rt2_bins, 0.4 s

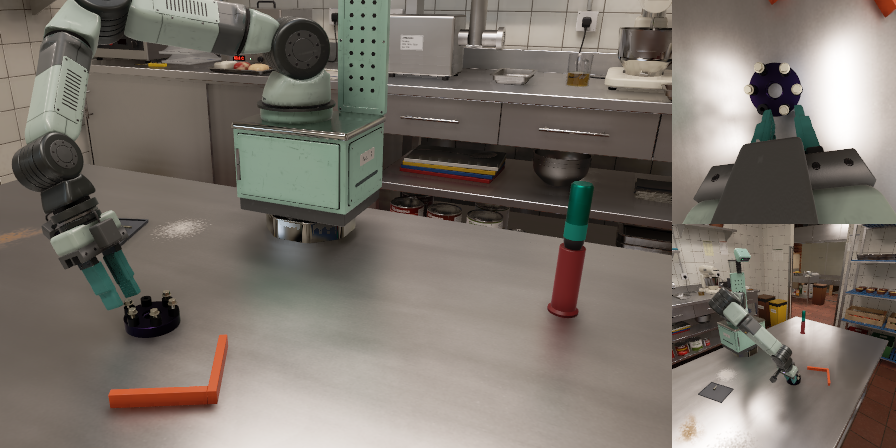R 489 -75 48, -5 42 -90, 100 6 -3, 30. Camera 1084 568 480, -84 -40 -36, -42 91 0

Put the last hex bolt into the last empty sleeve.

0 129 127 136 128 128 128 173
